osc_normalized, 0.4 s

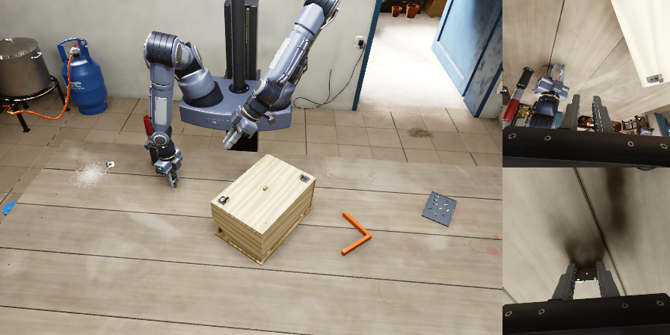R 372 -217 23, 2 6 -100, -94 33 0, 30. L 408 13 258, 21 -56 -80, 94 35 0, 18. Base. Camera 1379 173 1033, -74 -6 -67, -9 100 1

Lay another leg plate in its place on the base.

[0.013, 0.014, 0.200, 0.067, 0.020, 0.056, 0.63, 0.000, 0.000, 0.000, 0.000, 0.000, 0.000, 0.67, 0.000, 0.000, 0.000]
